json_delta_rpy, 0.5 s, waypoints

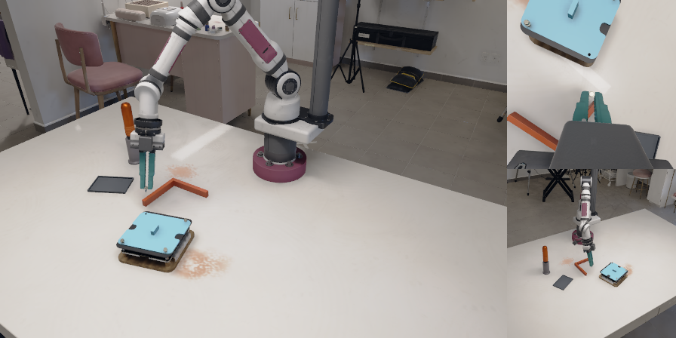R 383 -186 851, 29 7 -95, 58 -81 11, 8. Camera 973 529 1455, -71 -46 -53, -54 84 0

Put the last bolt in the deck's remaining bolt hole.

{"arm": {"position": {"x": 38.7, "y": 35.3, "z": -1.2}, "rotation": {"roll": 14.9, "pitch": -3.3, "yaw": -14.4}, "grip": 0.00}}
